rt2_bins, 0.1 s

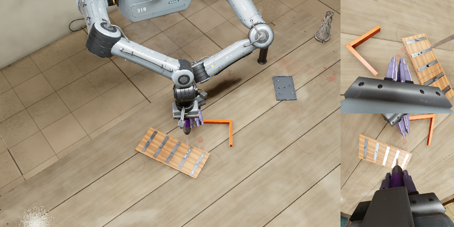R 501 -26 243, 0 0 -100, 26 96 0, 33. L 406 56 79, 66 5 -75, 24 -96 14, 10. Base. Camera 1356 -250 1563, -57 11 -81, 28 96 -7

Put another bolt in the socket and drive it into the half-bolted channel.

0 133 123 126 127 128 92 255 121 145 128 120 138 131 228 128 128 128
